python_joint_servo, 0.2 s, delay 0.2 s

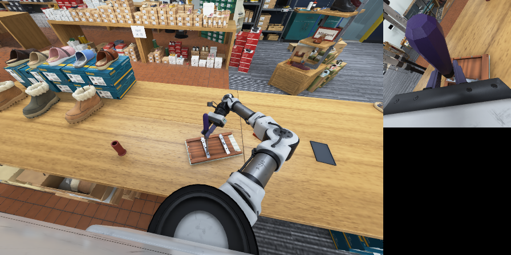R joints 46 84 -104 72 -36 108 88, 672 4 148, -75 48 -45, 65 65 -40, 27. Torso joints 669. Base. Head 9 50. Camera 246 12 696, 64 10 -77, 16 -99 0
arm.servo_j([0.795, 1.468, -1.817, 1.249, -0.636, 1.894, 1.535])
arm.gripper.move(0.027)
torso.move(0.669)
base.move(0.000, 0.000, 0.000)
head.move(0.156, 0.871)

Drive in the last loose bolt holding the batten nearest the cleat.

arm.servo_j([0.860, 1.501, -1.737, 1.349, -0.683, 1.791, 1.444])
arm.gripper.move(0.000)
